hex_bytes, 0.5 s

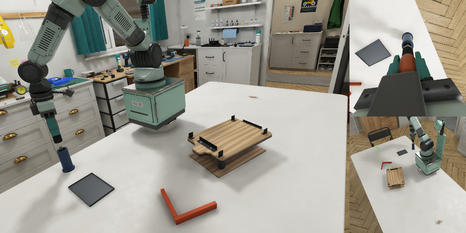R -478 336 701, -1 100 0, -55 0 84, 34. Camera 517, -3 41 91, 100 8 0

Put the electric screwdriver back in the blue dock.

7E87F590C800800800BEA
